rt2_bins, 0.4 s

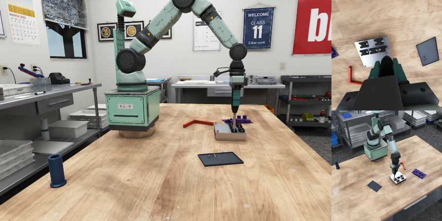R 494 -37 183, 0 0 -100, 5 -100 0, 33. Camera 391 -1065 372, -21 95 -22, 98 21 -2

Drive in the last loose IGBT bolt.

0 129 126 124 128 128 128 255
